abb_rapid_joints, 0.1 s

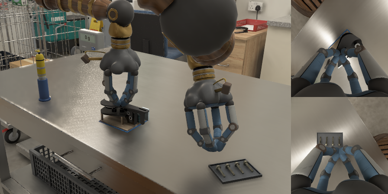R joints 67 49 -107 89 37 -103 -68, 521 -449 56, -26 -39 -88, -24 91 -33, 2, tips 0 -12 174, 9 -1 173, 0 10 173, -9 -1 172. L joints 16 52 -99 90 51 -84 -7, 531 -96 90, -1 2 -100, -4 100 2, 13, tips 0 20 177, 12 1 176, 1 -12 178, -10 1 178. Torso joints 513. Base. Camera -151 -767 488, 71 59 -37, 64 -77 1
T_ROB_R: MoveAbsJ [67.4,49.2,-107.0,89.5,37.3,-102.6,-67.6], vmax, fine, tool0;
T_ROB_R: g_MoveTo 2.2;
T_ROB_R: Set_thumb [0.0,-12.3,173.9];
T_ROB_R: Set_index [8.8,-1.2,172.7];
T_ROB_R: Set_middle [0.2,9.6,172.6];
T_ROB_R: Set_ring [-8.8,-1.0,172.1];
T_ROB_L: MoveAbsJ [15.8,52.0,-99.3,90.5,51.4,-83.9,-7.2], vmax, fine, tool0;
T_ROB_L: g_MoveTo 12.8;
T_ROB_L: Set_thumb [0.0,20.2,177.1];
T_ROB_L: Set_index [12.4,0.8,176.5];
T_ROB_L: Set_middle [0.6,-12.2,177.7];
T_ROB_L: Set_ring [-9.9,1.2,177.5];
Set_torso [513.4];
Set_base [0.0,0.0,0.0];

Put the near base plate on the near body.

T_ROB_R: g_MoveTo 0.0;
T_ROB_R: Set_thumb [0.0,1.2,165.2];
T_ROB_R: Set_index [-12.4,0.0,157.5];
T_ROB_R: Set_middle [0.3,-12.1,157.2];
T_ROB_R: Set_ring [11.1,0.2,158.1];
T_ROB_L: MoveAbsJ [15.7,52.0,-99.2,90.4,51.4,-84.0,-7.2], vmax, fine, tool0;
T_ROB_L: g_MoveTo 0.0;
T_ROB_L: Set_thumb [-1.0,14.2,173.9];
T_ROB_L: Set_index [2.5,-1.1,170.6];
T_ROB_L: Set_middle [0.4,1.8,169.6];
T_ROB_L: Set_ring [2.0,-1.5,170.5];
Set_base [0.1,0.1,0.0];
